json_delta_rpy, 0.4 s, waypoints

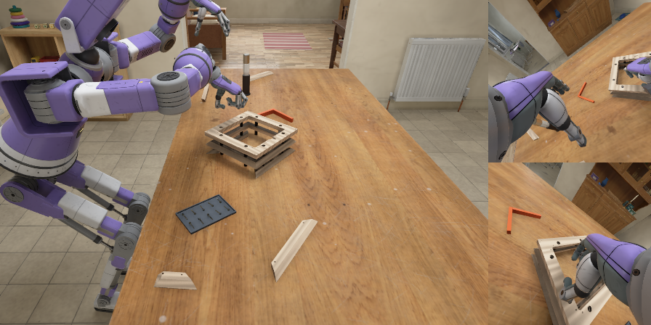R 544 113 143, 0 0 -100, 100 -2 0, 26, tips 16 19 106, 17 76 108, 6 44 74, -10 40 66. L 468 342 366, 0 0 -100, -100 0 0, 96, tips 15 12 123, 21 -106 124, 4 -106 125, -13 -107 122. Base. Camera 574 -977 638, 2 83 -56, 100 -1 1

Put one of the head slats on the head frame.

{"right": {"position": {"x": 0.6, "y": 0.5, "z": -0.2}, "thumb": {"thumb_x": 0.1, "thumb_y": -0.2, "thumb_z": 0.0}, "index": {"index_x": -0.2, "index_y": -0.6, "index_z": -0.3}, "middle": {"middle_x": 0.0, "middle_y": 0.0, "middle_z": 0.1}, "ring": {"ring_x": 0.0, "ring_y": 0.0, "ring_z": 0.1}}, "left": {"position": {"x": -0.1, "y": 0.6, "z": -0.1}}, "base": {"forward": -17.3, "left": 53.9, "turn_left": 0.0}}
